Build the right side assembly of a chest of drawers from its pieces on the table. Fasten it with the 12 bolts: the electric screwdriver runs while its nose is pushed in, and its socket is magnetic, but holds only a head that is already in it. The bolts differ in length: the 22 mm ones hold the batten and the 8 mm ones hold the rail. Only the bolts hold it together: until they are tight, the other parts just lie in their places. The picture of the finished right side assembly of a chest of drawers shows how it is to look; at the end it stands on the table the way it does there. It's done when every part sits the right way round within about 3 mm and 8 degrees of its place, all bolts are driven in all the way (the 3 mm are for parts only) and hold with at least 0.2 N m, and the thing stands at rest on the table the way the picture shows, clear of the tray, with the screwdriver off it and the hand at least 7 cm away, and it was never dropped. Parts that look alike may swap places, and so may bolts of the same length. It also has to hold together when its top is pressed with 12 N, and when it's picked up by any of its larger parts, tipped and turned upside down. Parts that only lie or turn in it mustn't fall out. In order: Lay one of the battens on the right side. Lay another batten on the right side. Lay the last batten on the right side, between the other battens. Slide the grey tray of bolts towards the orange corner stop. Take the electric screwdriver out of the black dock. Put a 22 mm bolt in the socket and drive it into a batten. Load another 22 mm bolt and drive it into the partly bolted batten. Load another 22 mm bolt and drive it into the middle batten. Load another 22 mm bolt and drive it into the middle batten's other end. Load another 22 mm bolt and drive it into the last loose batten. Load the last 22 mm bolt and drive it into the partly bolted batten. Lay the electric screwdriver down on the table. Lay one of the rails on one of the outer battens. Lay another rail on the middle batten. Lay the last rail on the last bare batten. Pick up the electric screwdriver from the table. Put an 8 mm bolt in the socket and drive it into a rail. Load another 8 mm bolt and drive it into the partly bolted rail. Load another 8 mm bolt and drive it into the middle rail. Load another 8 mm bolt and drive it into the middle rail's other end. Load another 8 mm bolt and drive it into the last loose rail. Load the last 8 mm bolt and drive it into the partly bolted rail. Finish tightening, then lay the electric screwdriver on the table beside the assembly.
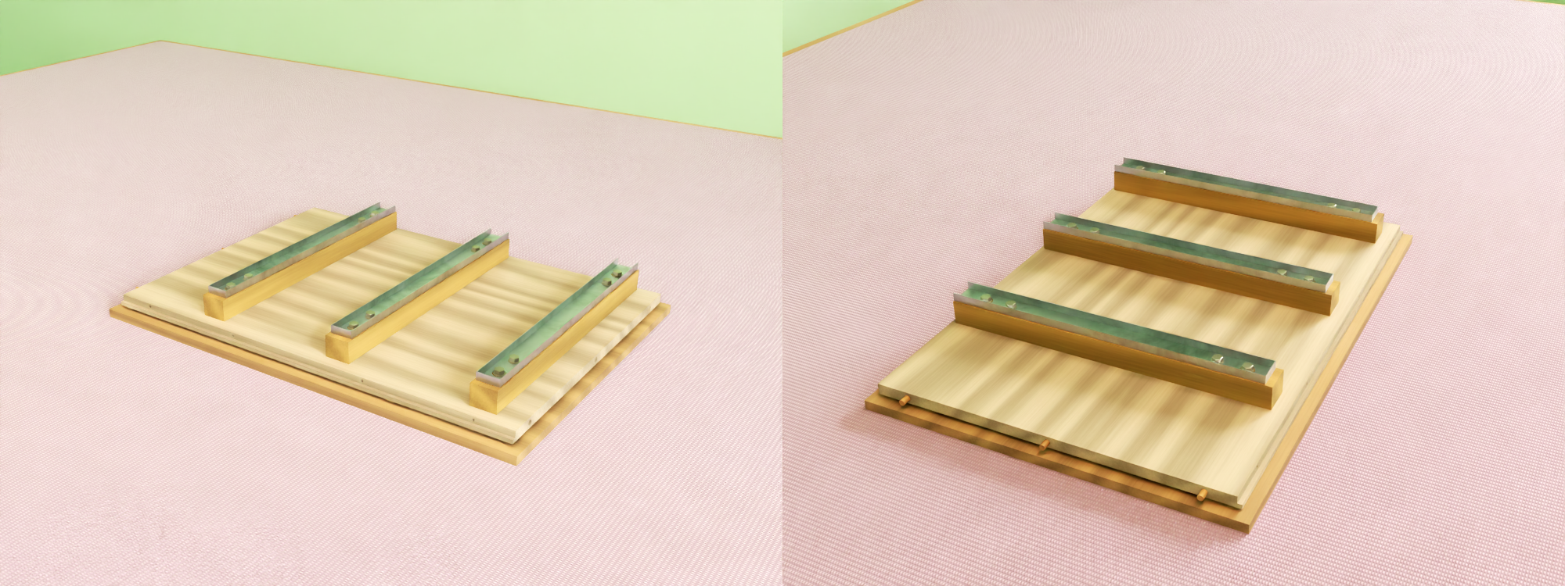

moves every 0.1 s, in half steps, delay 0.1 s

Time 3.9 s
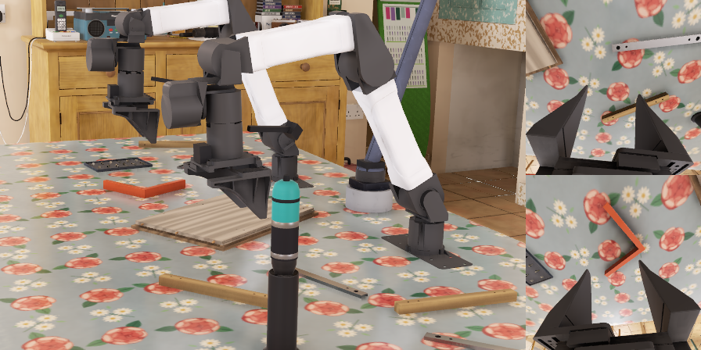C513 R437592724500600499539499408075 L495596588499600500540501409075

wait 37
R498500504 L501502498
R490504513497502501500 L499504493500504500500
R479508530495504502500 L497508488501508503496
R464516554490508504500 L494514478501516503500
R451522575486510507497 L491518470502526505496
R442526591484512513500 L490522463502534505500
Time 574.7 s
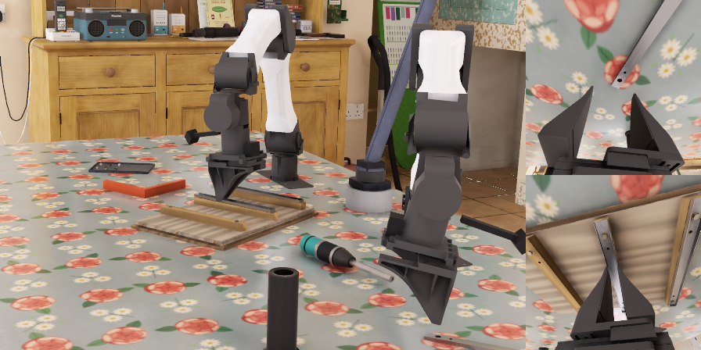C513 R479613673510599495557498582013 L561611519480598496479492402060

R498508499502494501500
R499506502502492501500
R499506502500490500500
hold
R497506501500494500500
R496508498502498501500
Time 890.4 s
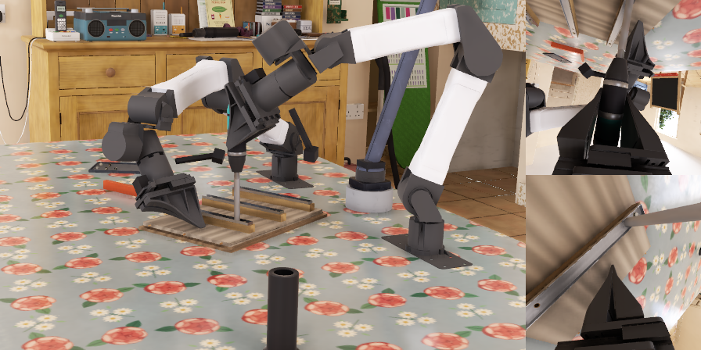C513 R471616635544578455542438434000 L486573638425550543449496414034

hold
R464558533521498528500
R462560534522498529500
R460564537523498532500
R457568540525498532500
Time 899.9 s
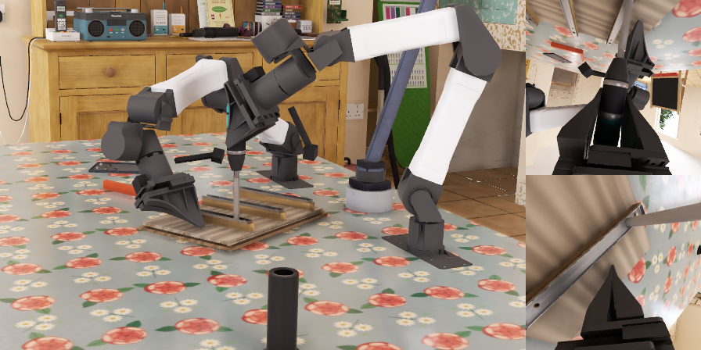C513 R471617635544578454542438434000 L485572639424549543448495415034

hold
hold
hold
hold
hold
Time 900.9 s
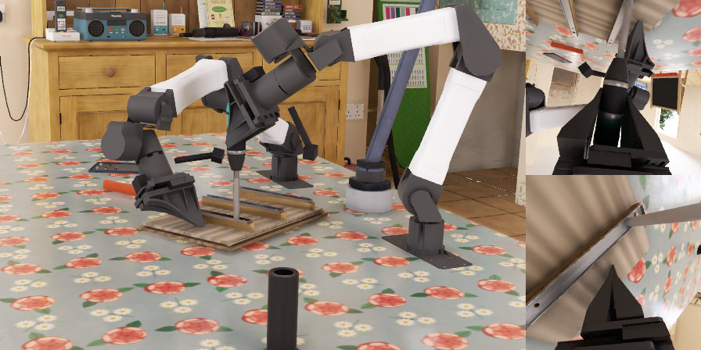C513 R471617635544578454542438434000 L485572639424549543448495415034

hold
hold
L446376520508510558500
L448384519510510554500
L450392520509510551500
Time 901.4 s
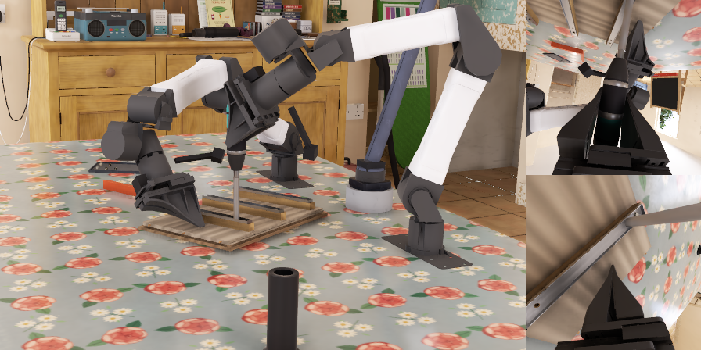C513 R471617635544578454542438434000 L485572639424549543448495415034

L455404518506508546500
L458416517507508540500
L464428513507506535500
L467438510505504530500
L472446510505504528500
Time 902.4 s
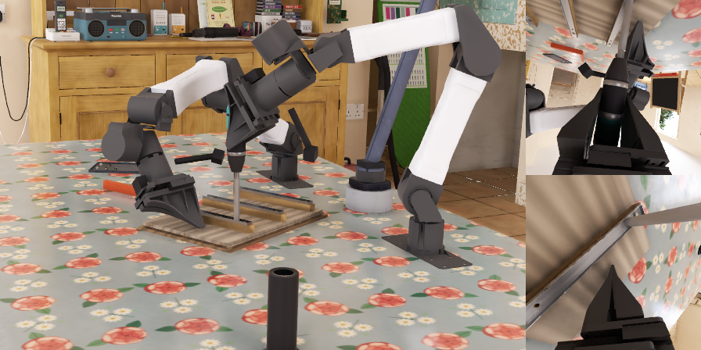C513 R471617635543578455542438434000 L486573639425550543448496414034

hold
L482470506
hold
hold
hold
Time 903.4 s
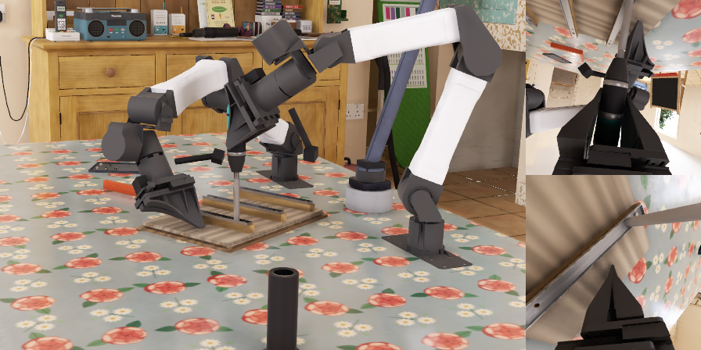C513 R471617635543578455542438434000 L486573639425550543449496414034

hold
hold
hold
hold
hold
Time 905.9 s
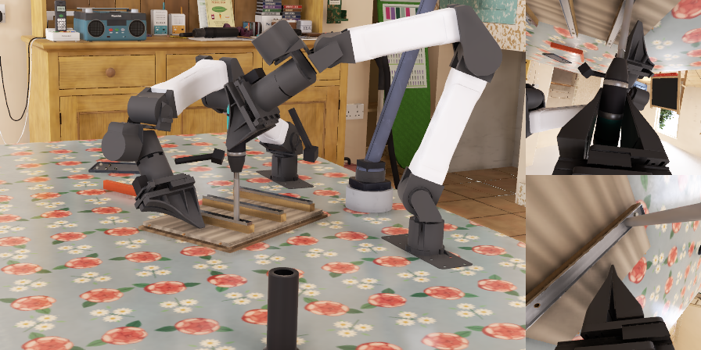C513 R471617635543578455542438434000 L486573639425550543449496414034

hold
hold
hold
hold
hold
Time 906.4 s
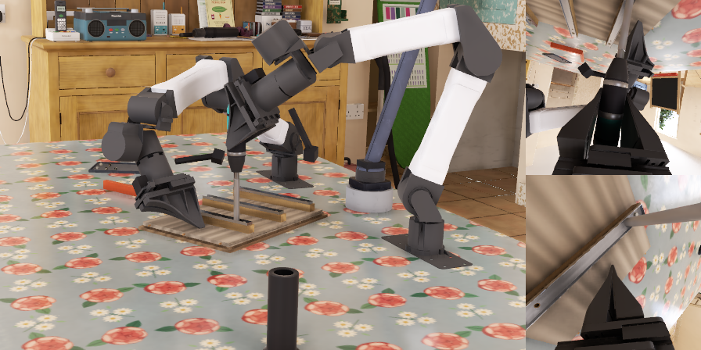C513 R471617635543578455542438434000 L486573639425550543449496414034

hold
hold
hold
hold
hold
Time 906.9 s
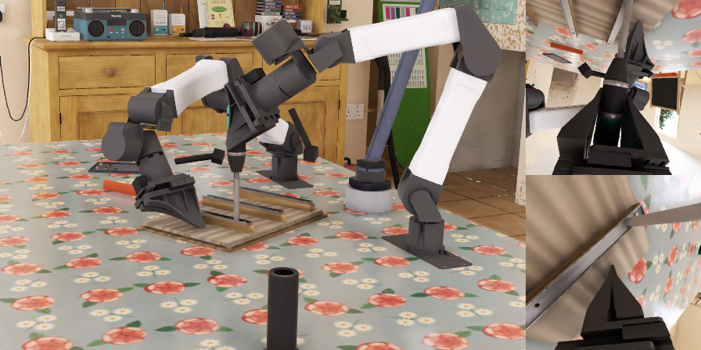C513 R471617635543578455542438434000 L486573639425550543449496414034

hold
hold
hold
hold
hold
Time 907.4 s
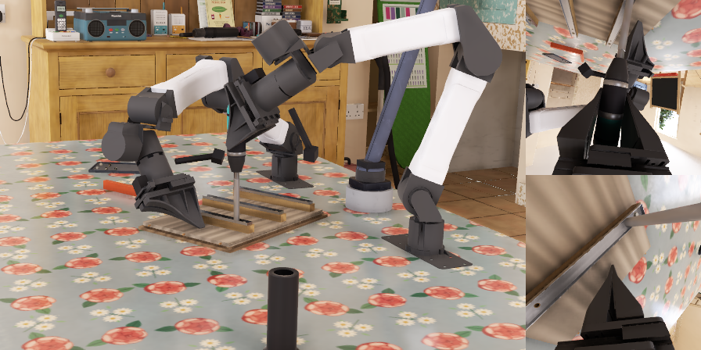C513 R471617635543578455542438434000 L486573639425550543449496414034

hold
hold
hold
hold
hold
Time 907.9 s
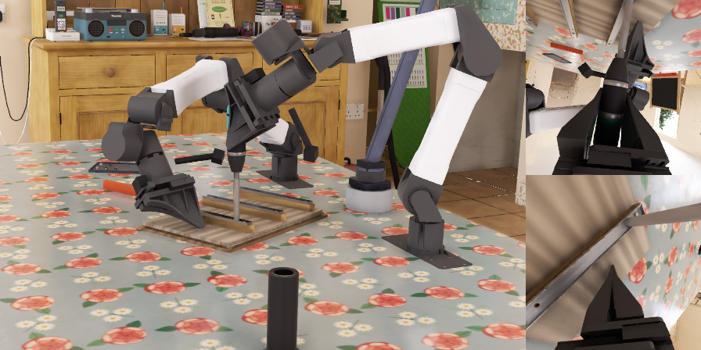C513 R471617635543578455542438434000 L486573639425550543449496414034

hold
hold
hold
hold
hold
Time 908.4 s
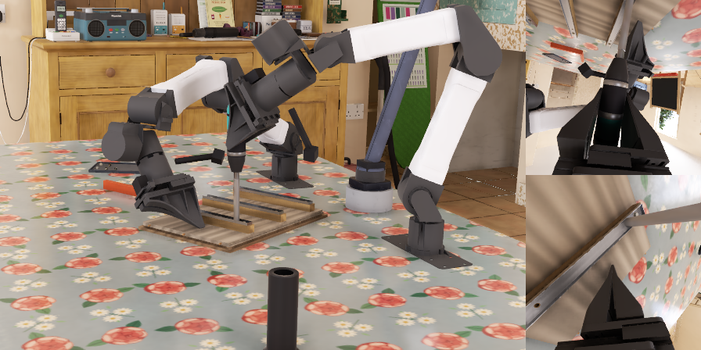C513 R471617635543578455542438434000 L486573639425550543449496414034

hold
hold
hold
hold
hold
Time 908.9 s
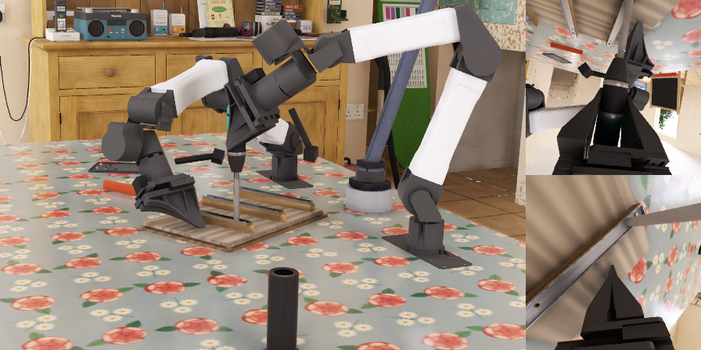C513 R471617635543578455542438434000 L486573639425550543449496414034

hold
hold
hold
hold
hold
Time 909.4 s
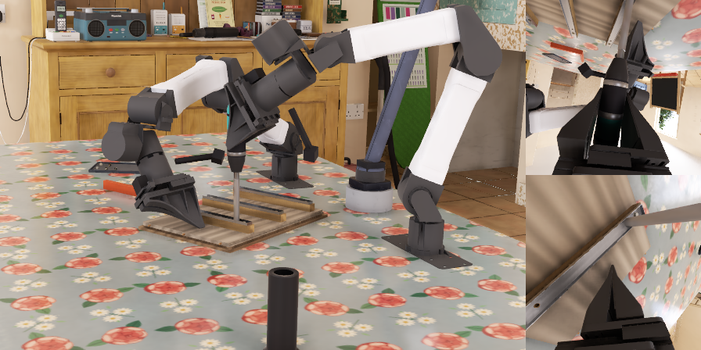C513 R471617635543578455542438434000 L486573639425550543449496414034

hold
hold
hold
hold
hold
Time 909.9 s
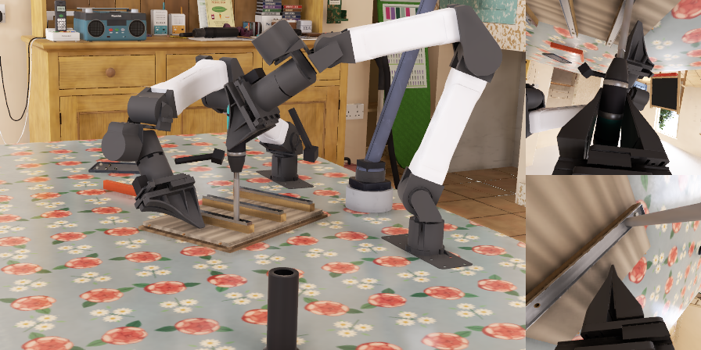C513 R471617635543578455542438434000 L486573639425550543449496414034

hold
hold
hold
hold
hold
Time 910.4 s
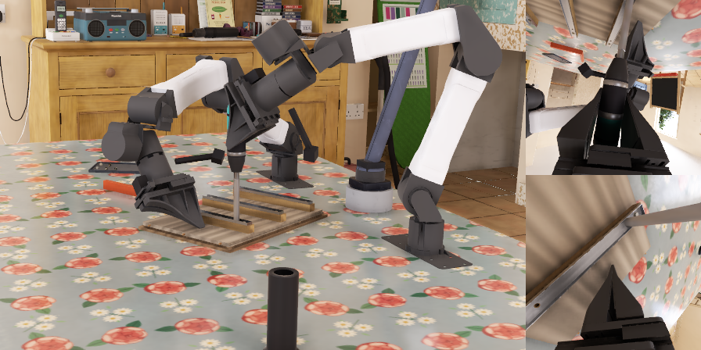C513 R471617635543578455542438434000 L486573639425550543449496414034

hold
hold
hold
hold
hold
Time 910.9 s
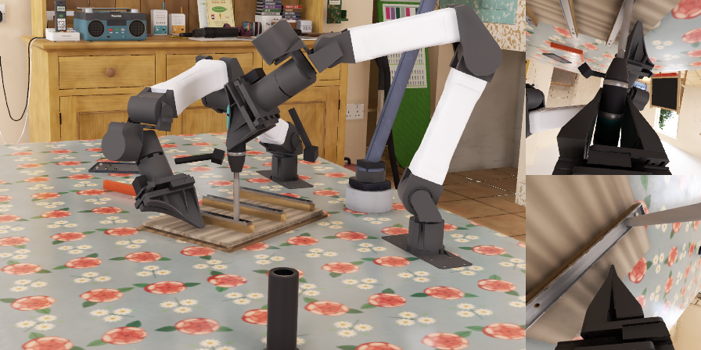C513 R471617635543578455542438434000 L486573639425550543449496414034

hold
hold
hold
hold
hold
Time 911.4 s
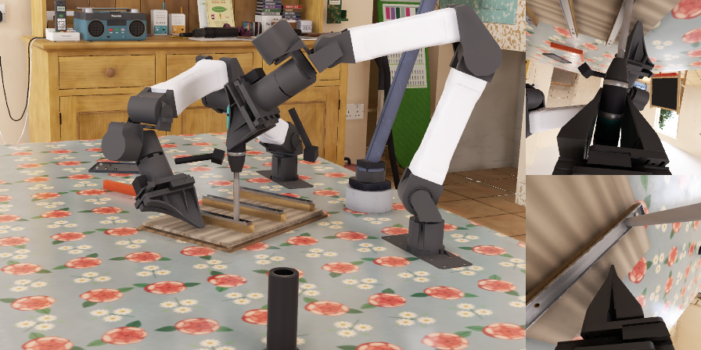C513 R471617635543578455542438434000 L486573639425550543449496414034

hold
hold
hold
hold
hold
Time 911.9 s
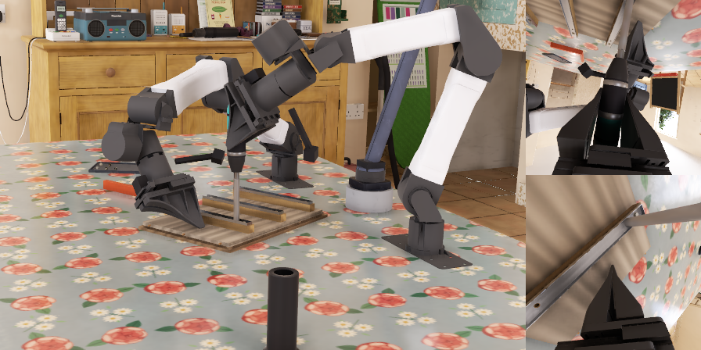C513 R471617635543578455542438434000 L486573639425550543449496414034

hold
hold
hold
hold
hold
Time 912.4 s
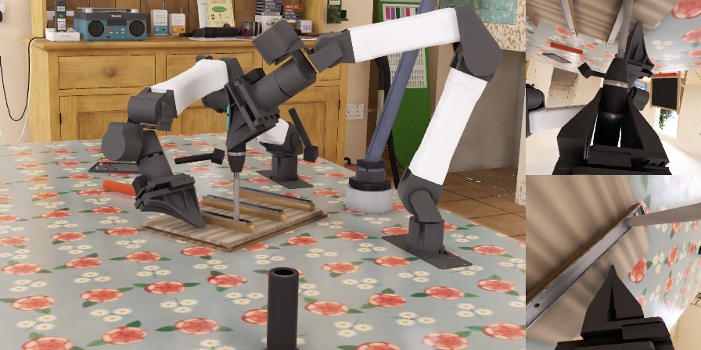C513 R471617635543578455542438434000 L486573639425550543449496414034

hold
hold
hold
hold
hold
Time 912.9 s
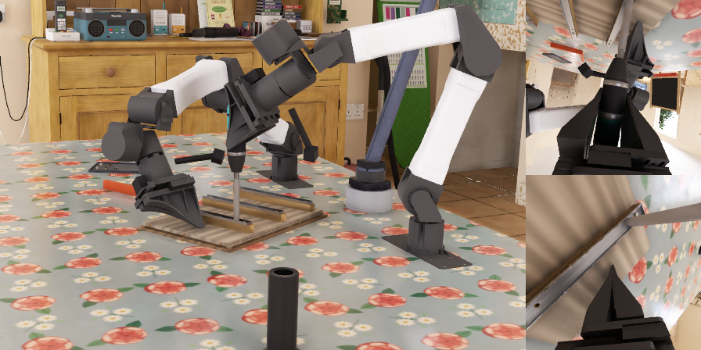C513 R471617635543578455542438434000 L486573639425550543449496414034

L482468507504502517500
L478460510502504520500
L476454511502506525500
L477452514
L478450517500508526500
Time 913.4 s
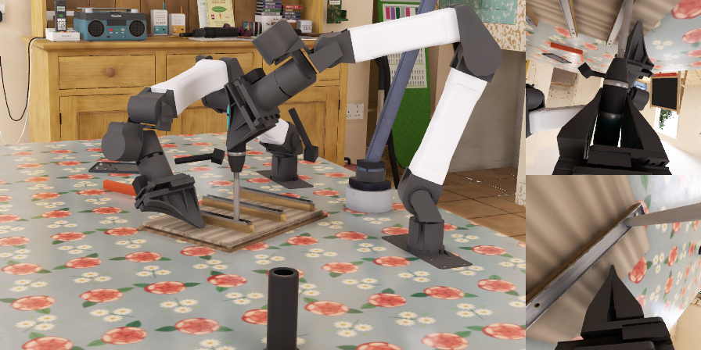C513 R471617635543578455542438434000 L486573639425550543449496414034

L481450520499508528500
L480450522499510528500
L482448523499510528500
L482448523499512528500
L483448525498514530500
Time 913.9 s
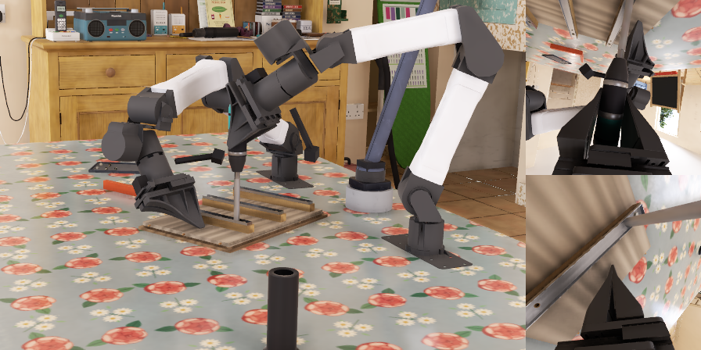C513 R471617635543578455542438434000 L486573640424550542449493415034

L483448525
L483448530498516530500
L483448530497518532500
L484446532496520531500
L484446532495522533500
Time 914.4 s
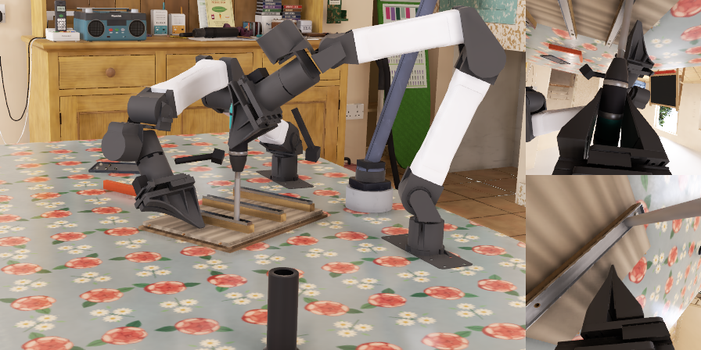C513 R471617635543578455542438434000 L487573641423549540450492414034

hold
hold
hold
L481446529
hold
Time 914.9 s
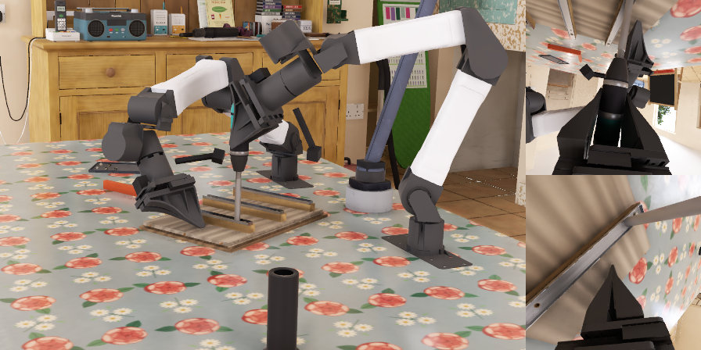C513 R471617635544578455542438433000 L487573641422549540450491414034

hold
hold
hold
hold
hold
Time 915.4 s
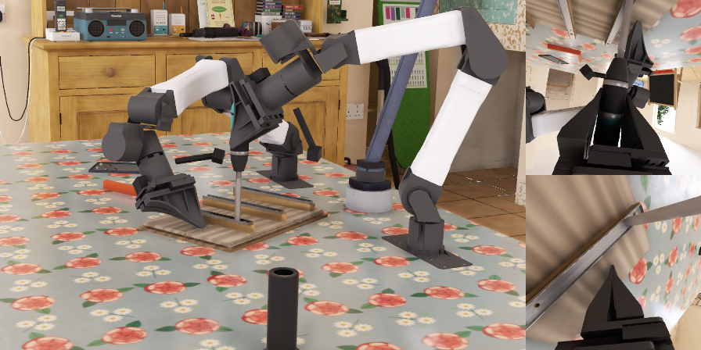C513 R471617635544578455542438433000 L487573641422549539451491413034

hold
hold
hold
hold
hold
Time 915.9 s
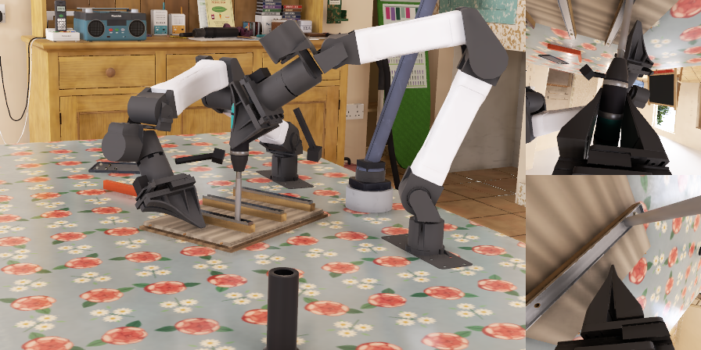C513 R471617635544578455542438433000 L487573641422549539451491413034

hold
hold
hold
hold
hold
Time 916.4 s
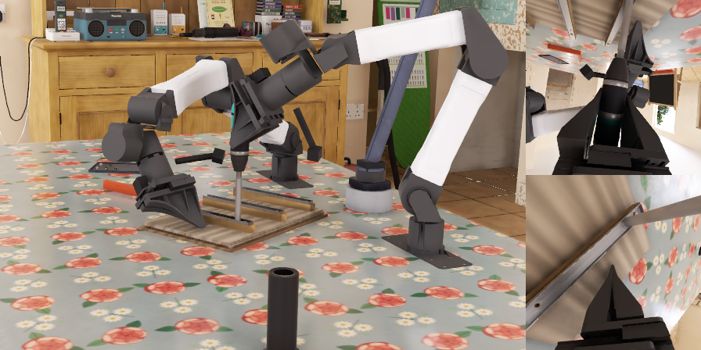C513 R471617635544578455542438433000 L487573641422549539451491413034

hold
hold
hold
hold
hold
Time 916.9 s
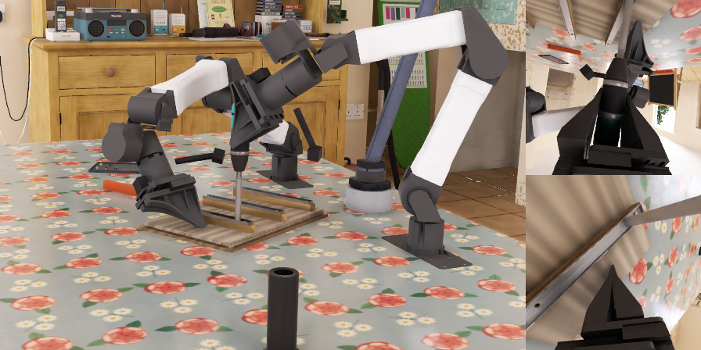C513 R471617635544578455542438433000 L487573641422549539451491413034

hold
hold
hold
hold
hold
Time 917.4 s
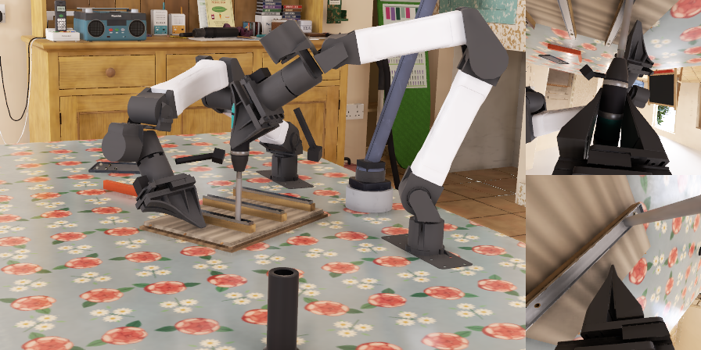C513 R471617635544578455542438433000 L487573641422549539451491413034

hold
hold
hold
hold
hold
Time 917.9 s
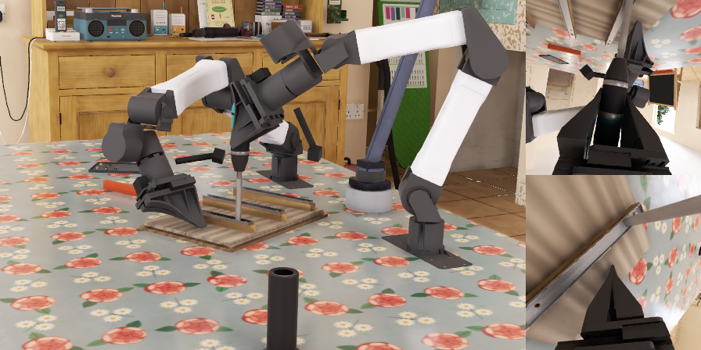C513 R471617635544578455542438433000 L487573641422549539451491413034

hold
hold
hold
hold
hold
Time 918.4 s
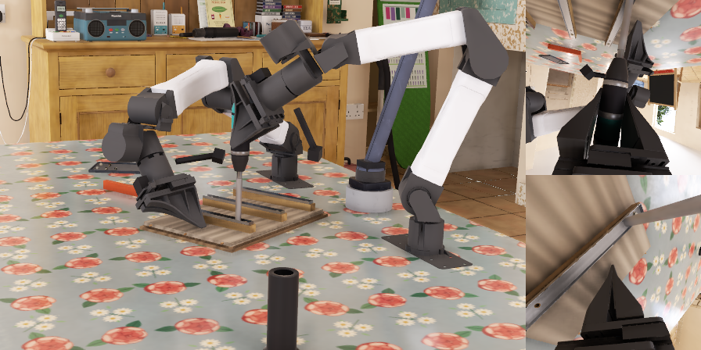C513 R471617635544578455542438433000 L487573641422549539451491413034

hold
hold
hold
hold
hold
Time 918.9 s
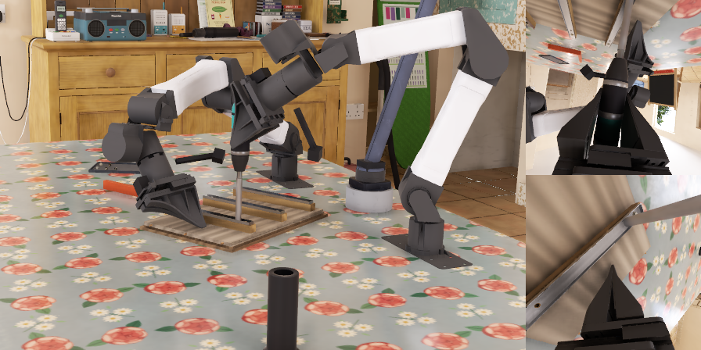C513 R471617635544578455542438433000 L487573641422549539451491413034

hold
hold
hold
hold
hold
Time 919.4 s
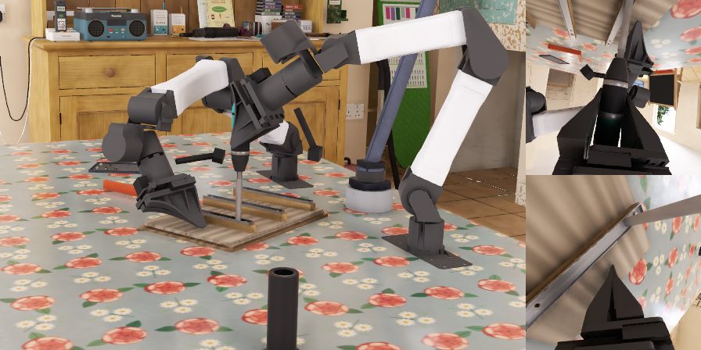C513 R472617635544578455541438433000 L487573641422549539451491413034

hold
hold
hold
hold
hold
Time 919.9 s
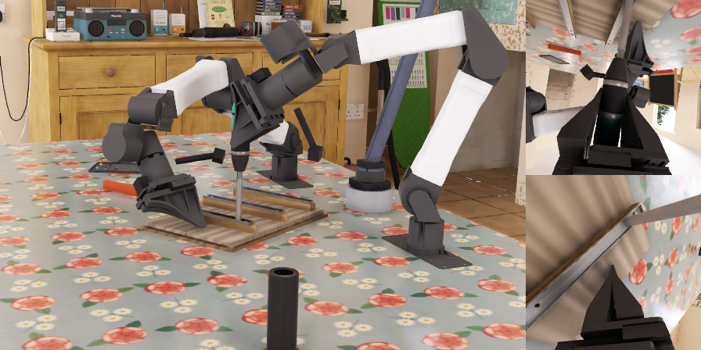C513 R472617635544578455541438433000 L487573641422549539451491413034

hold
hold
hold
hold
hold
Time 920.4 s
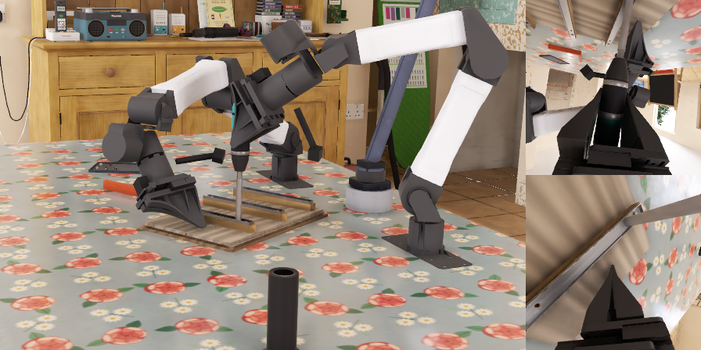C513 R472617635544578455541438433000 L487573641422549539451491413034

hold
hold
hold
hold
L477444529495524533500
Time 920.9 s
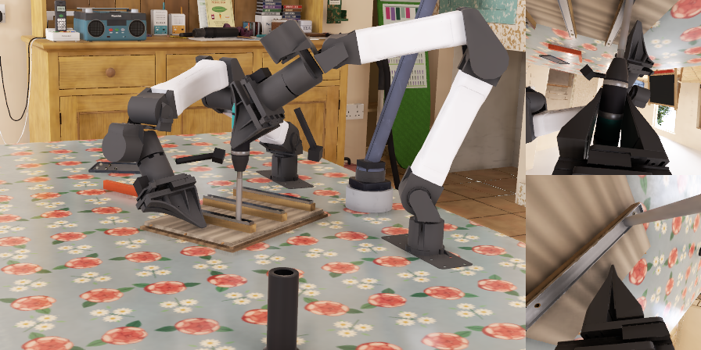C513 R472617635544578455541438433000 L487573641422549539451491413034

L476442527494524534500
L473440523491522537500
L470438520487522540500
L468434519485520541500
L465432516481520544500
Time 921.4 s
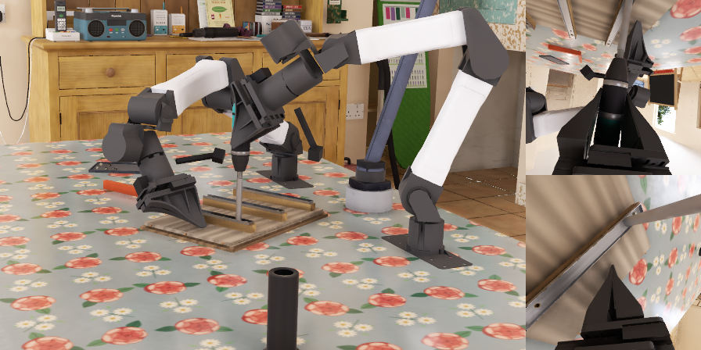C513 R472617635544578455541438433000 L488573641422549539451491414035

L462430512479518545500
L461428510475518548500
L460426507474520550500
L459424504471520553500
L457422504469520552500
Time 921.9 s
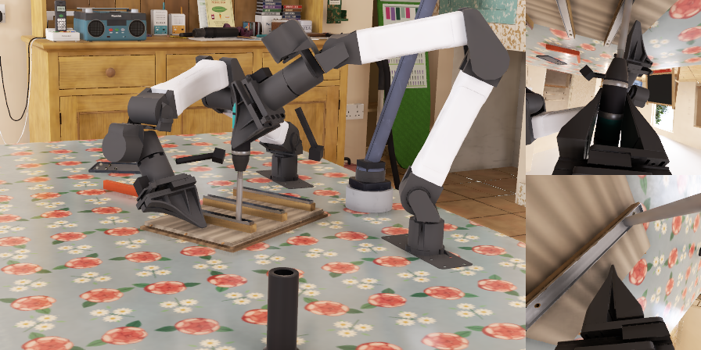C513 R472617635544578456541438433000 L488573642421549537453490413035

L455422503468520554500
hold
hold
hold
hold
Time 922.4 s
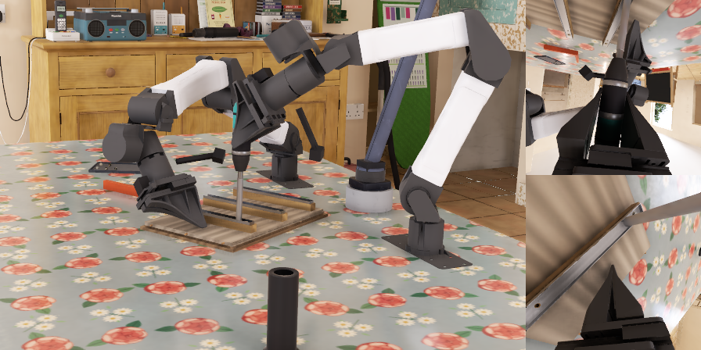C513 R472617635545578456541438433000 L488573641420549535454488412035

hold
hold
hold
hold
hold
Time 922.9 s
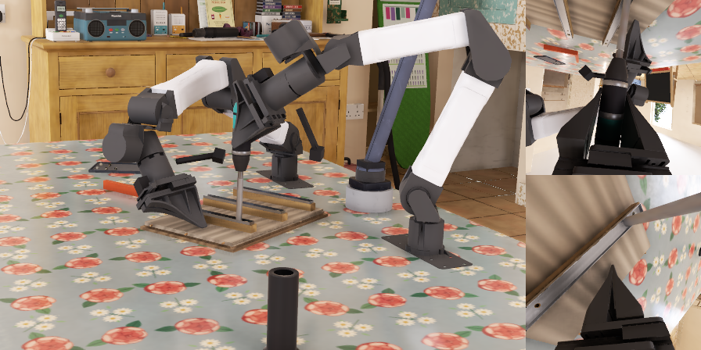C513 R472617635545578456541438433000 L488573641420549535454488412035

hold
hold
hold
hold
hold
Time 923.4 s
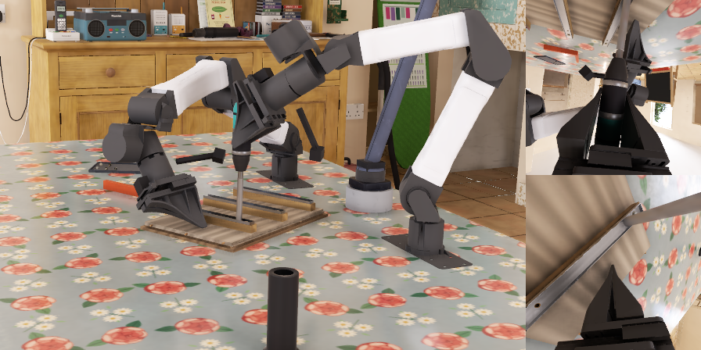C513 R472617635545578456541438433000 L488573641420549535454488412035

hold
hold
hold
hold
hold
